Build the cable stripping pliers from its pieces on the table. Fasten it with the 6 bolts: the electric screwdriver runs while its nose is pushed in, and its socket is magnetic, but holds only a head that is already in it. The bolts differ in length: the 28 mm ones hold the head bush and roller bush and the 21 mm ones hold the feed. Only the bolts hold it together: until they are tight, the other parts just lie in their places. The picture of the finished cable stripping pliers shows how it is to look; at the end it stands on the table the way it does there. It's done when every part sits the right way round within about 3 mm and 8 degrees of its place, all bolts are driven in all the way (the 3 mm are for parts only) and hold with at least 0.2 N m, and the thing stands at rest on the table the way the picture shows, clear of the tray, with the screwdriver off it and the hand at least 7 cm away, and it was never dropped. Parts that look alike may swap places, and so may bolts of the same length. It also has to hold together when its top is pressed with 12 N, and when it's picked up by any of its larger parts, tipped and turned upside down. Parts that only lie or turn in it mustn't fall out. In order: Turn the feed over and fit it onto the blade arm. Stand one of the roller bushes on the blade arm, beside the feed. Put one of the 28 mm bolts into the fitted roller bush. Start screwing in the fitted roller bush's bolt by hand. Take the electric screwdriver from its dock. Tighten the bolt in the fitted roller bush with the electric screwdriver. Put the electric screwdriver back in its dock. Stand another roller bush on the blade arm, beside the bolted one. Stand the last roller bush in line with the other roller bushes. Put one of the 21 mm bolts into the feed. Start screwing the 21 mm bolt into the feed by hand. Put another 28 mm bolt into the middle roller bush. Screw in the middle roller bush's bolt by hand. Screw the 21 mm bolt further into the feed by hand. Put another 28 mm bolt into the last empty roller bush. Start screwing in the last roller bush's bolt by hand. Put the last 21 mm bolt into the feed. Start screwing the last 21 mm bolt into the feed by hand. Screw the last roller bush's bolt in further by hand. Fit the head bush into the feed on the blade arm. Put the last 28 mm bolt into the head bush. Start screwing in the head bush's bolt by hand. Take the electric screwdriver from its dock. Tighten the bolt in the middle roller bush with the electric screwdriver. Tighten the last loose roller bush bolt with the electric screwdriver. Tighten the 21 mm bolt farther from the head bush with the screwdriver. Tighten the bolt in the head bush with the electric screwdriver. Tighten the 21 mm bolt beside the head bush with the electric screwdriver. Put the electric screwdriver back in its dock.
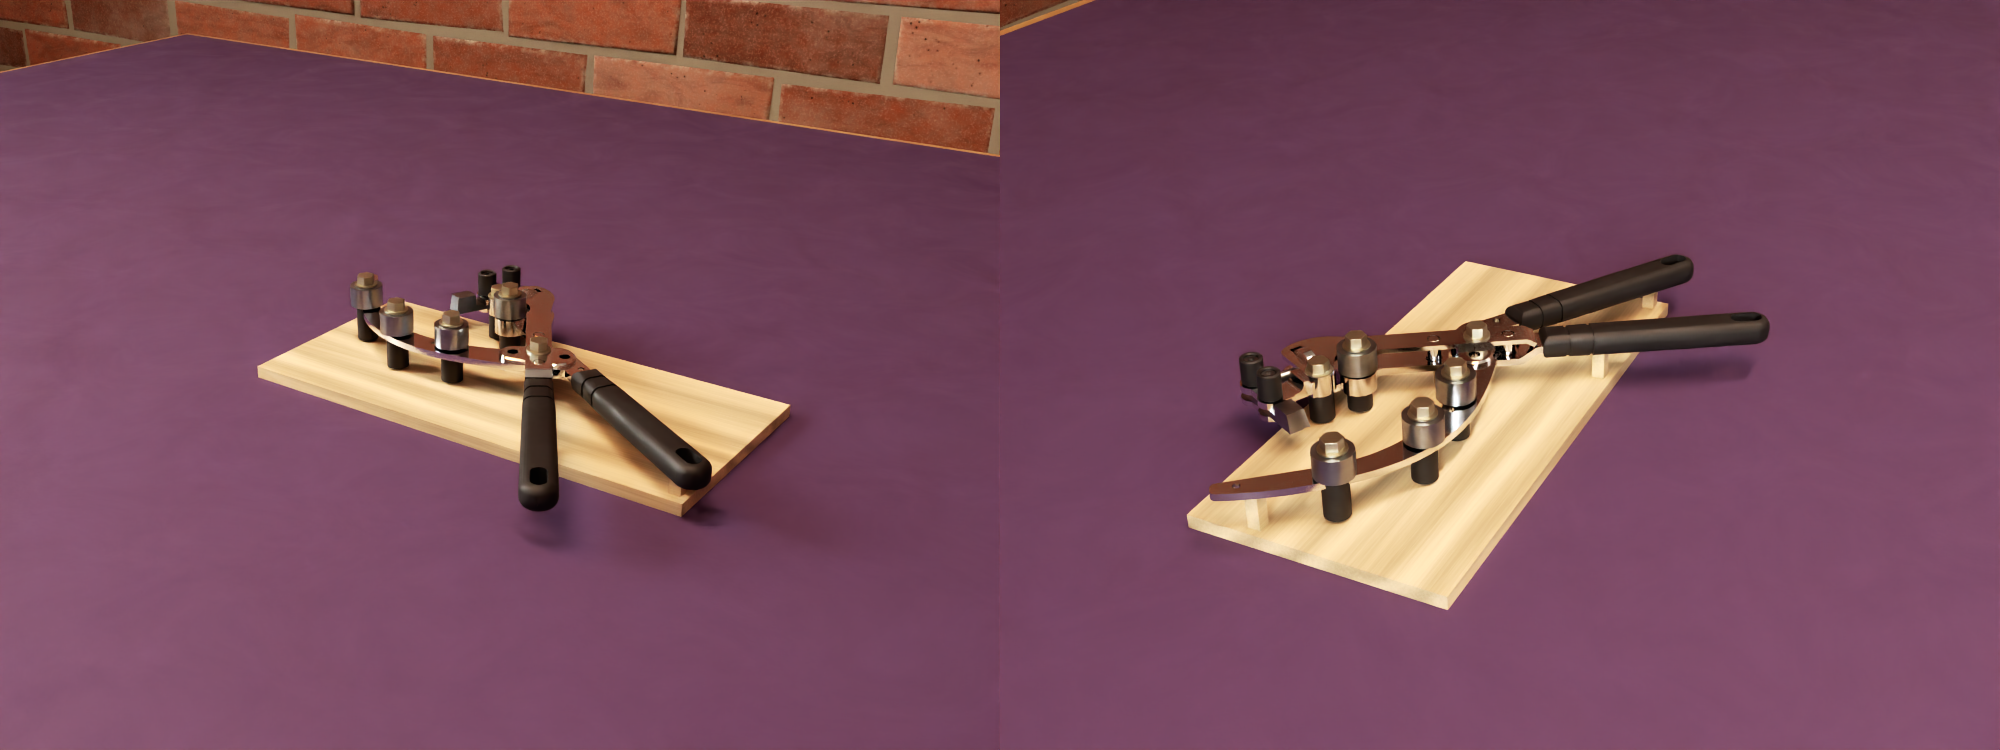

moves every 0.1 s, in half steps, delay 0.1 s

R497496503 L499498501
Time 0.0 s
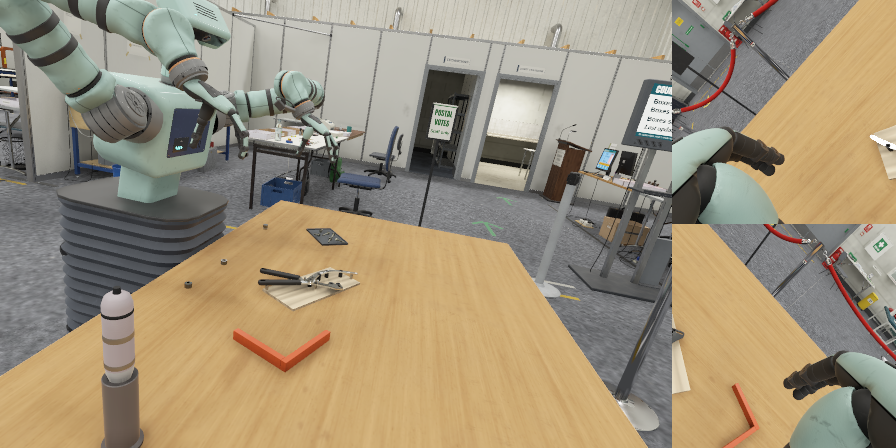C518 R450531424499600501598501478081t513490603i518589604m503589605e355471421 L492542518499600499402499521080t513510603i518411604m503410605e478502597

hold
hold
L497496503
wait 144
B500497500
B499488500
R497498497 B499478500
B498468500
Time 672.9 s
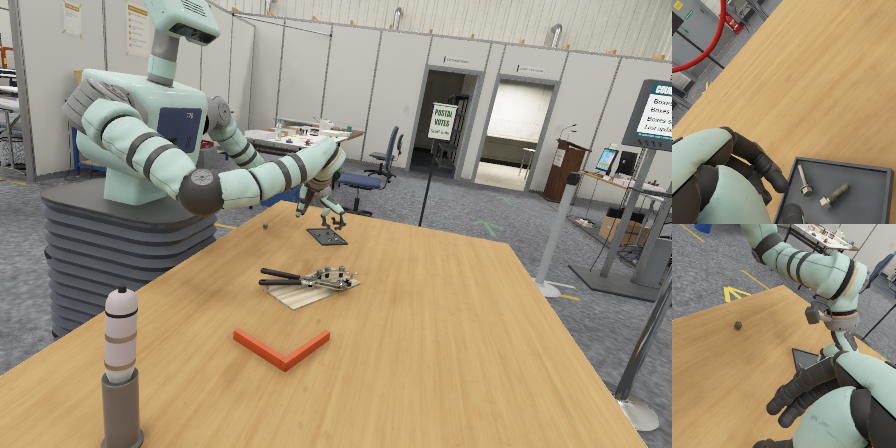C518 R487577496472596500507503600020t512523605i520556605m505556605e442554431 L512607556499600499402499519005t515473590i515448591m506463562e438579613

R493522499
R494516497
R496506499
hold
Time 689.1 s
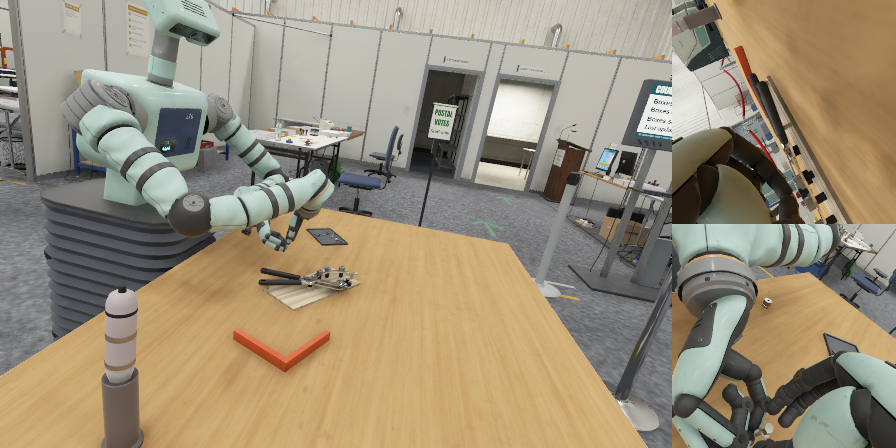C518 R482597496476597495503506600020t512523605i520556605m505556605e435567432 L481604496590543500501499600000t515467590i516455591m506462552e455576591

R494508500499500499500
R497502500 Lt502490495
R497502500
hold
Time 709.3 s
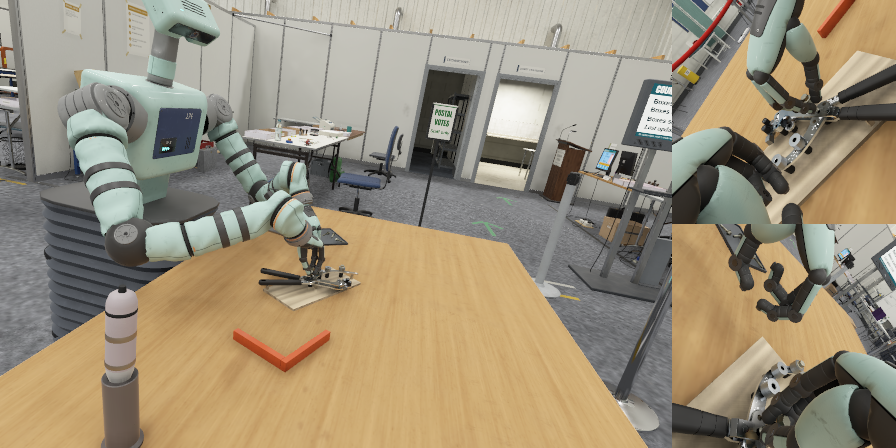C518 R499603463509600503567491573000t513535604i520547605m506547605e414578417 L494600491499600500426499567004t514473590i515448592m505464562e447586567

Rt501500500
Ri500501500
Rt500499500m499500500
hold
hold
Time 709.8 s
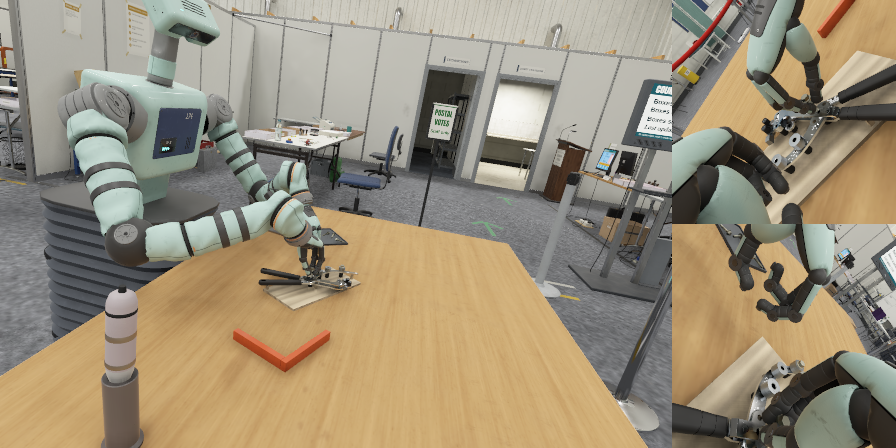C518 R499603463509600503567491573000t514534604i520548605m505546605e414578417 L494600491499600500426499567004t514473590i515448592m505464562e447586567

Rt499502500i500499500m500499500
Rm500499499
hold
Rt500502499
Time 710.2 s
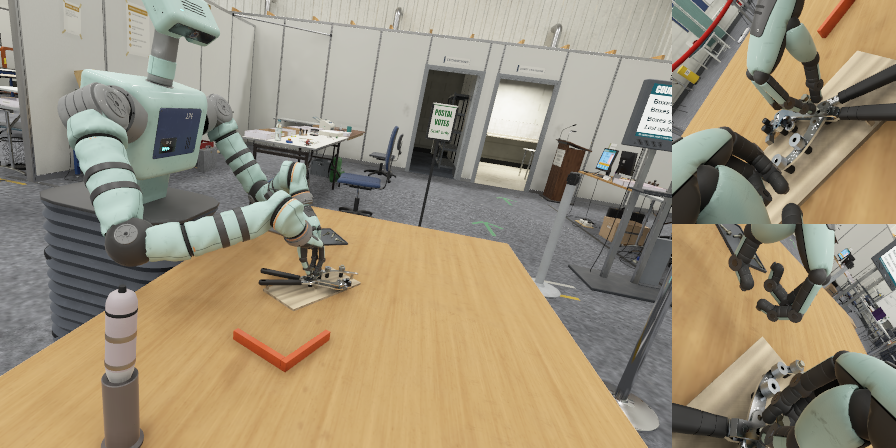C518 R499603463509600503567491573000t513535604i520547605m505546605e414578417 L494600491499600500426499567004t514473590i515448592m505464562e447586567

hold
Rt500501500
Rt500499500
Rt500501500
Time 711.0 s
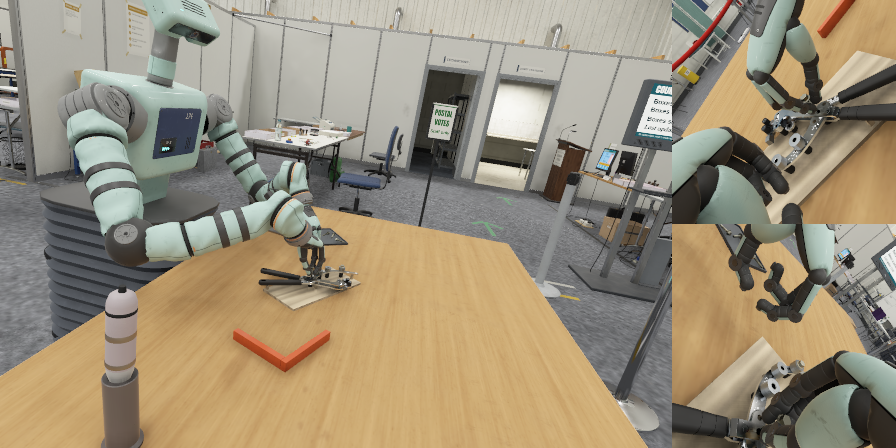C518 R499603463509600503567491573000t513535604i520547605m505546604e414578417 L494600491499600500426499567004t514473590i515448592m505464562e447586567

hold
R499498501
Rt500498500m500500501
R499498501t500499500
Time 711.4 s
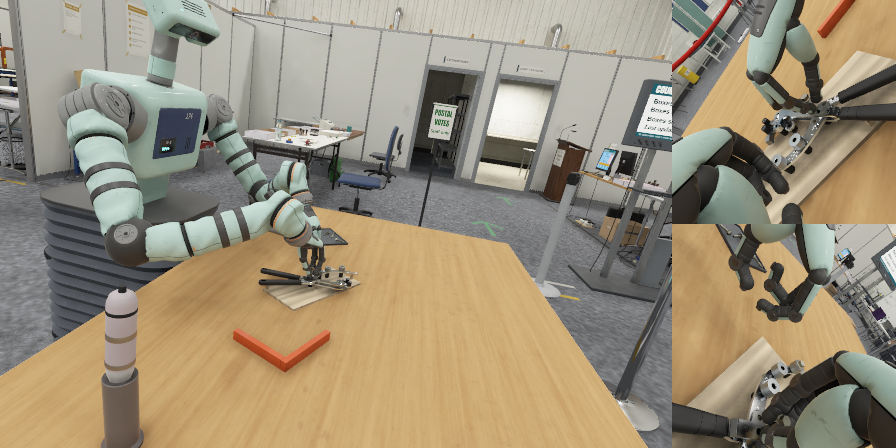C518 R499603463509600503567491573000t513534604i520547605m505546604e414578417 L494600491499600500426499567004t514473590i515448592m505464562e447586567

R499500501t500501500m500499500
Rt500502499
R499498501
R499500501t500502500
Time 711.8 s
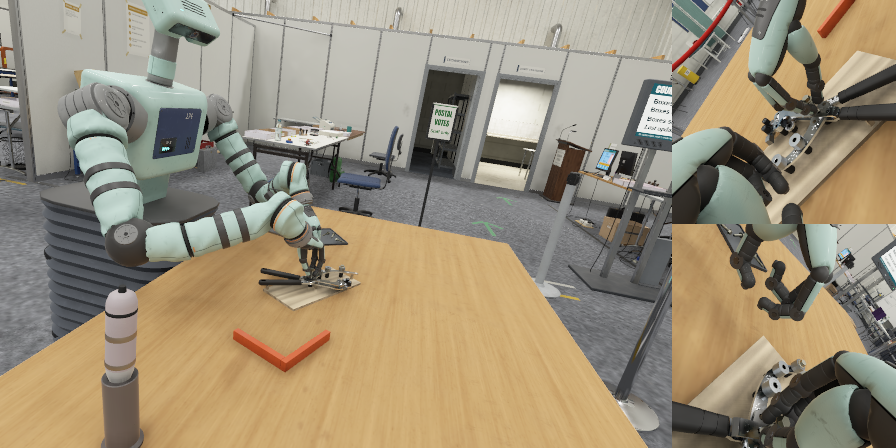C518 R500604463509600503567491573000t513534604i520547605m505546605e414578418 L494600491499600500426499567004t514473590i515448592m505464562e447586567

Rt500502500
R499498501t500503500i500499500
R499498501t500502500
Rt500501500
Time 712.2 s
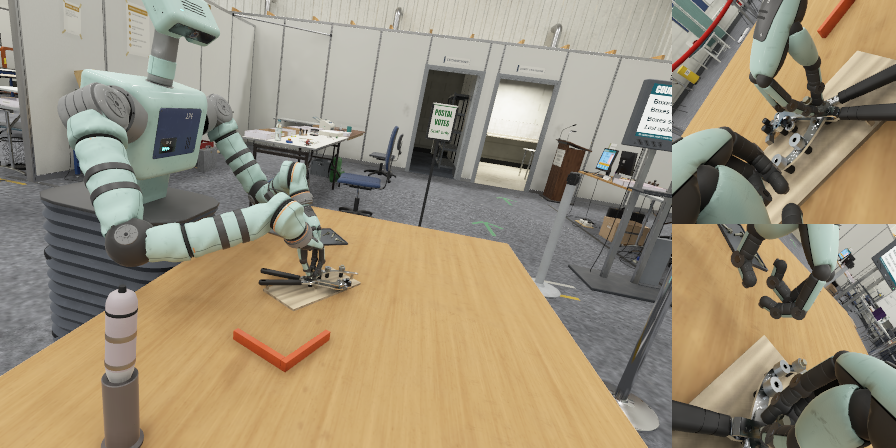C518 R500604463509600503567491573000t513536604i520547605m505545605e414579418 L494600491499600500426499567004t514473590i515448592m505464562e447586567

R499498501
R499500501t500500499 L499496501
Ri500500499
Rm501500500
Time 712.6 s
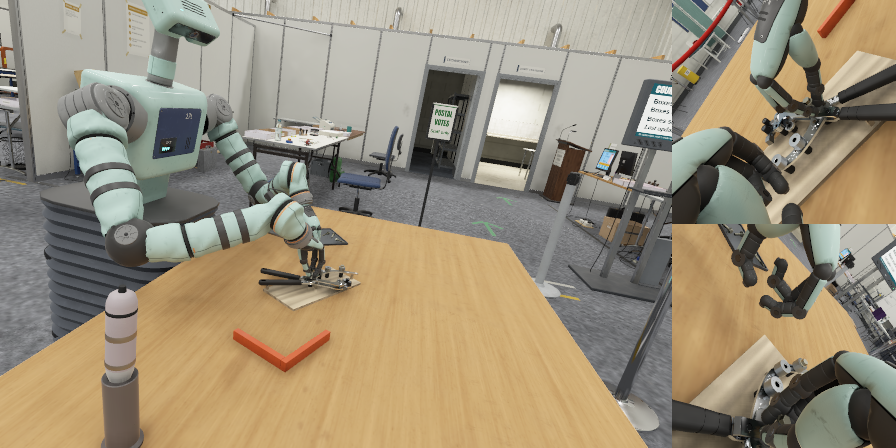C518 R500605463509600503567491574000t513535604i520547605m505545605e414579418 L494600491499600500426499567004t514473590i515448592m505464562e447586567

Rt500500501i500501500
Rt500502500i500499500
Rt500503499m500499499
Rt500502499m500499500
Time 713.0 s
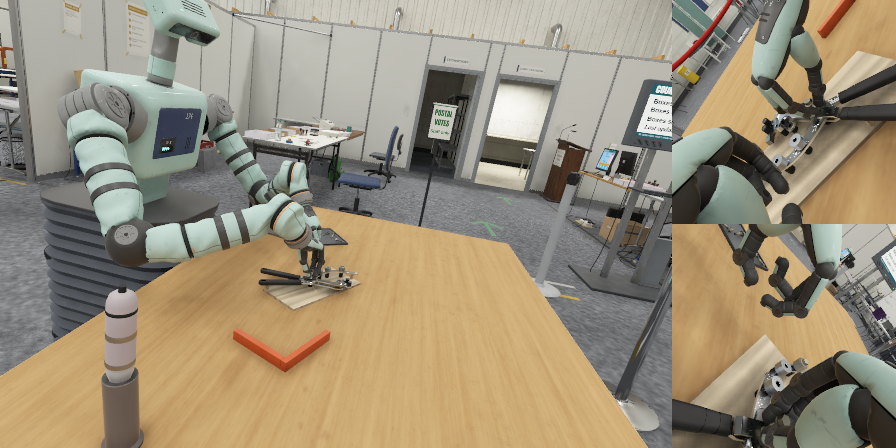C518 R500605463509600503567491573000t513535604i520547605m506545605e414579418 L494600491499600500426499567004t514473590i515448592m505464562e447586567

hold
Rt500501500i499500500m499500500
Rt500500501
hold
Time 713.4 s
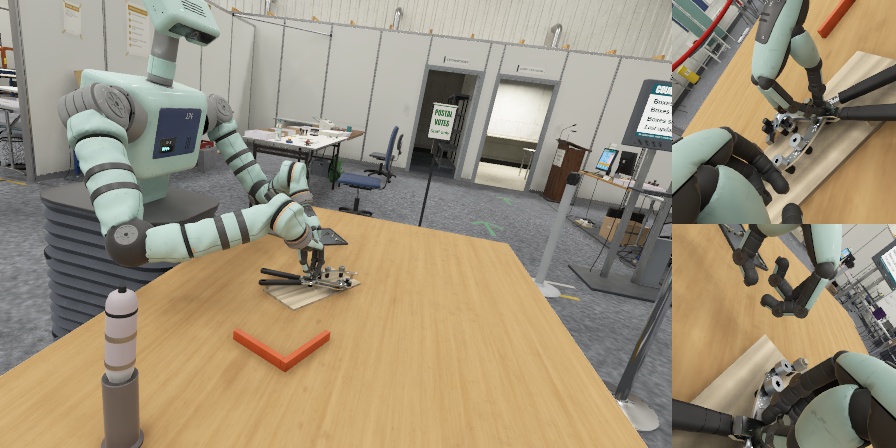C518 R500605463509600503567491573000t513535604i520547605m505545605e414579418 L494600491499600500426499567004t514473590i515448592m505464562e447586567

hold
Rt500501499i501499500
Rm501500500
hold
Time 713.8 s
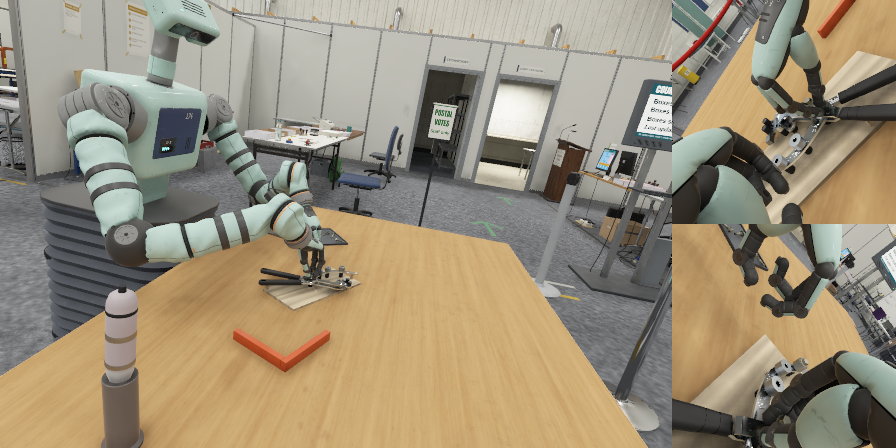C518 R500605463509600503567491573000t513535605i519547605m505545605e414579418 L494600491499600500426499567004t514473590i515448592m505464562e447586567

hold
hold
hold
hold
hold
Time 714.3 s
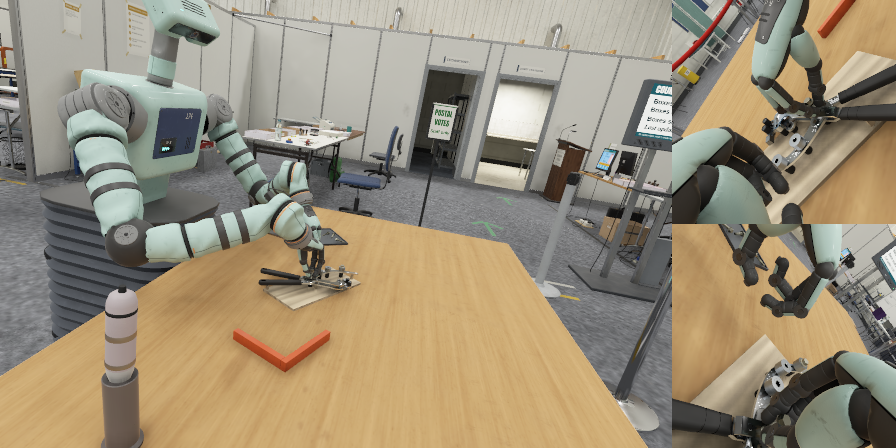C518 R500605463509600503567491573000t513535604i520546605m506545605e414579418 L494600491499600500426499567004t514473590i515448592m505464562e447586567

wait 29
R499496501499500501500
R499498501496500502500
R499498501494500500500
R499498504494500500500
hold
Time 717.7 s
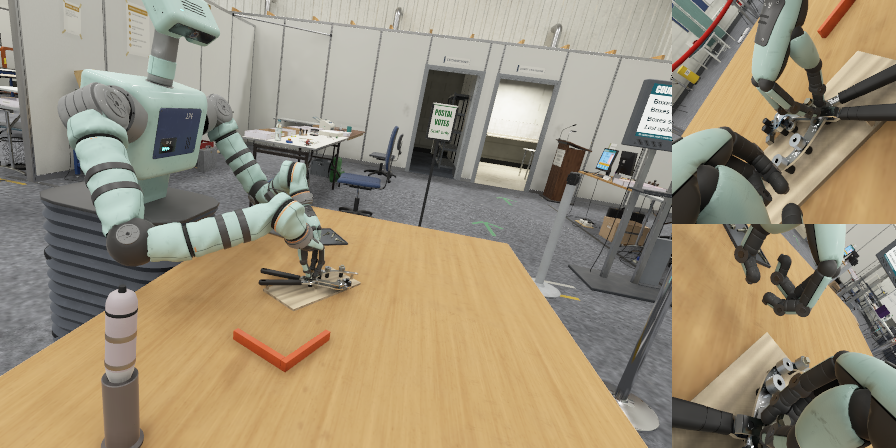C518 R500605463509600500567494574000t513535604i520546605m506545605e415578418 L494600491499600500426499567004t514473590i515448592m505464562e447586567

R499496501497500500500
Rt500499500i500501500m500501500
Rt500496500i500503500m500504500
Rt500492500i500505500m500506500
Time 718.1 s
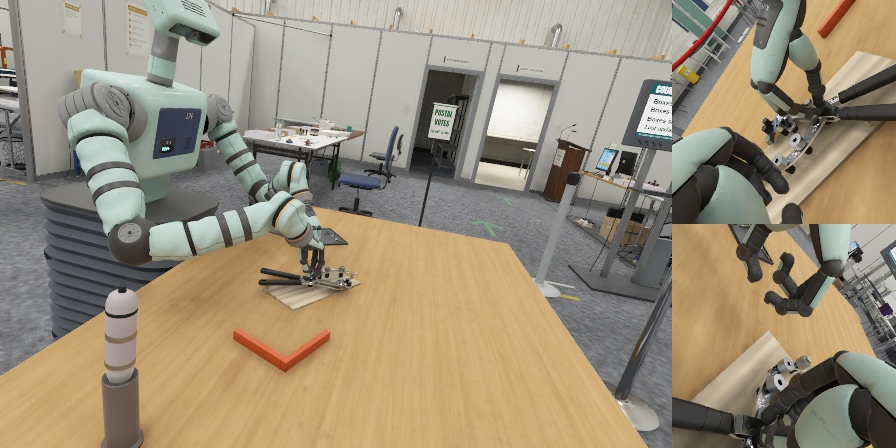C518 R500605463508600499567495574000t513534604i520547605m506546605e415578418 L494600491499600500426499567004t514473590i515448592m505464562e447586567

Rt500492500i500505500m500506500
hold
hold
hold
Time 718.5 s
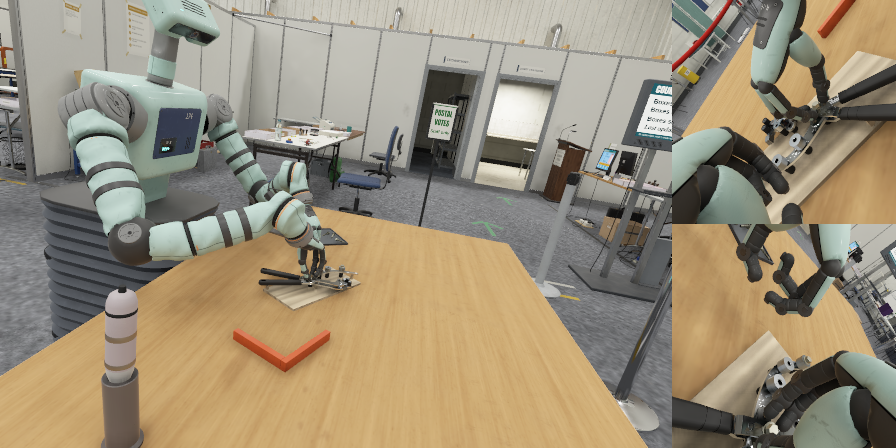C518 R500605463508600499567495574013t513527604i520552605m506552605e415578418 L494600491499600500426499567004t514473590i515448592m505464562e447586567

hold
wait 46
R500496503502500504500
R502496504502500510500
R502496507500500511500
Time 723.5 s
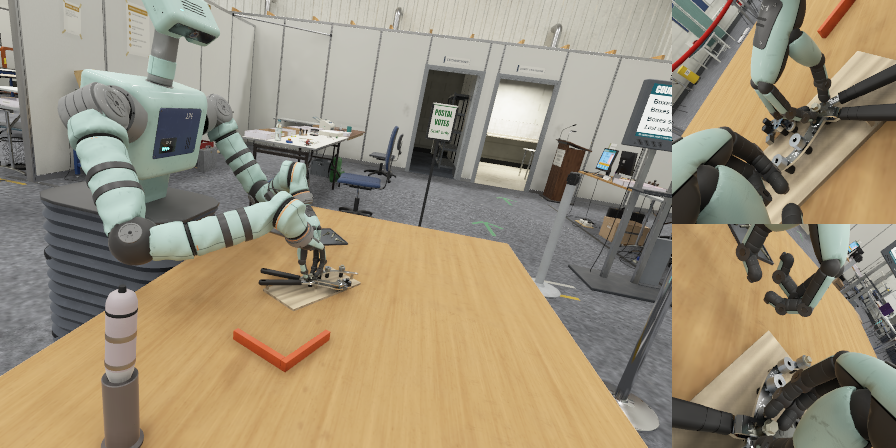C518 R500605463506600499567497574014t513526604i520552605m506552605e417577418 L494600491499600500426499567004t514473590i515448592m505464562e447586567

R502494507500498511500
R500496503500486508500
R499496501500470503500
R499496501500450500500
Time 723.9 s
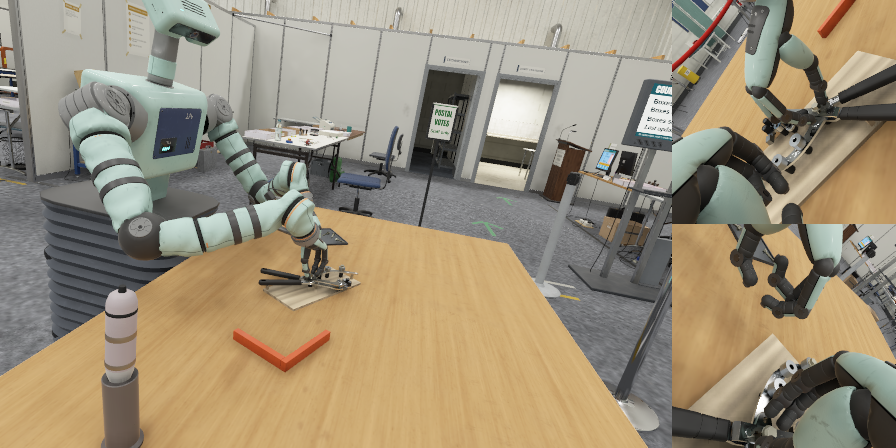C518 R500605464499600500562501579014t513526604i520552605m506552605e421574419 L494600491499600500426499567004t514473590i515448592m505464562e447586567

R500496500500430500500
R499496501500422500500e552468532
R499496501500422500500
R499496501500422500500
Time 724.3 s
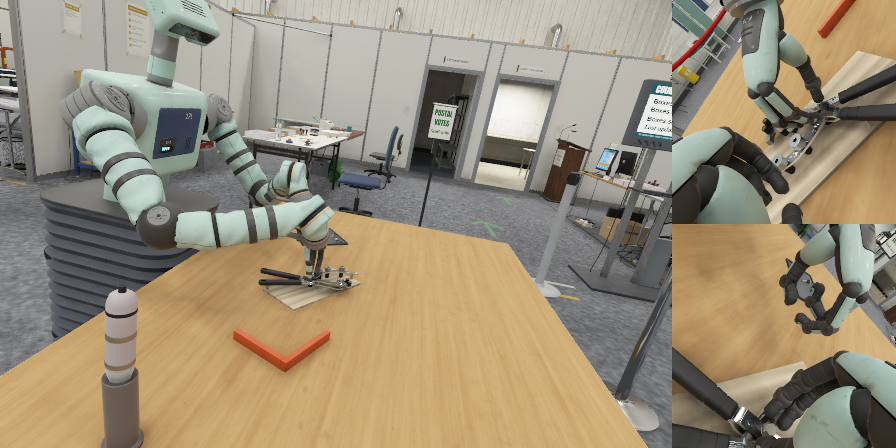C518 R500605464499600499513501599014t513526604i520552605m506552605e431567425 L494600490499600500426499567004t514473590i515448592m505464562e447586567

R499496501500424500500
R497496503497436500500
R497496503497452500500
R497496500497472500500
